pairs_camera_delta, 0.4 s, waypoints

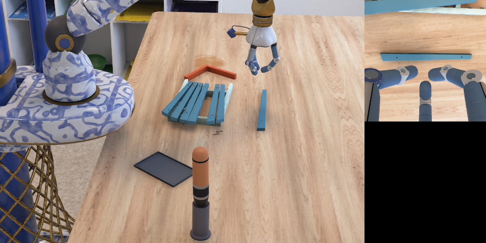R 236 -158 1872, -1 88 48, 64 -37 68, 16, tips 0 -21 141, 12 7 138, -11 7 138. Base. Camera 903, 0 -88 -48

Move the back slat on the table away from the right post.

position x=+20 y=+2 z=+1 rotation rx=+0.0 ry=+0.2 rz=-0.3 grip=+37 thumb thumb_x=+0 thumb_y=-14 thumb_z=+6 index index_x=+18 index_y=+10 index_z=+8 middle middle_x=-19 middle_y=+10 middle_z=+9 | base forward=+0 left=+0 turn_left=+0.0
